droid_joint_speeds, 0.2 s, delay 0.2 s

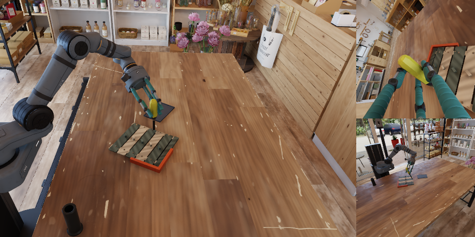R joints -38 -6 37 86 -90 98 -73, 624 176 162, 49 -72 -50, -87 -46 -19, 45. Torso joints 584. Base. Camera 590 -722 802, 11 79 -60, 99 -9 6

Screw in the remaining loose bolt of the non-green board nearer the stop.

[-0.19, 0.17, 0.60, -0.80, -0.60, 0.59, -0.77, 0.77, 0.000, 0.000, 0.000, 0.00]
